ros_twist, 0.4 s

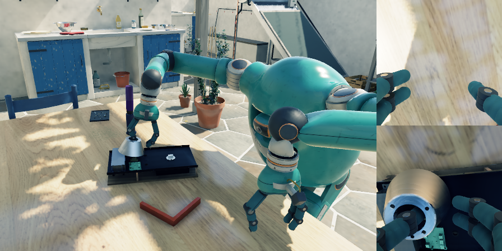R 516 -260 94, 20 -1 -98, -89 42 -19, 30, tips 0 -24 146, 12 24 146, -12 24 147. L 456 330 133, 0 0 -100, 94 -35 0, 69, tips 0 44 146, 12 -42 146, -12 -43 146. Base. Camera 892 681 590, -48 -78 -39, -86 52 1

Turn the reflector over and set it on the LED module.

right_twist: {linear: {x: 0.000, y: 0.000, z: 0.000}, angular: {x: 0.00, y: 0.00, z: 0.00}}
right_gripper: {position: 0.014}
right_thumb: {thumb_x: 0.000, thumb_y: 0.017, thumb_z: 0.000}
right_index: {index_x: 0.000, index_y: -0.013, index_z: 0.000}
right_middle: {middle_x: 0.000, middle_y: -0.013, middle_z: 0.000}
left_twist: {linear: {x: 0.000, y: 0.000, z: 0.000}, angular: {x: 0.00, y: 0.00, z: 0.00}}
left_gripper: {position: 0.070}
left_thumb: {thumb_x: 0.000, thumb_y: 0.000, thumb_z: 0.000}
left_index: {index_x: 0.000, index_y: 0.000, index_z: 0.000}
left_middle: {middle_x: 0.000, middle_y: 0.000, middle_z: 0.000}
cmd_vel: {linear: {x: 0.000, y: 0.000}, angular: {z: 0.000}}
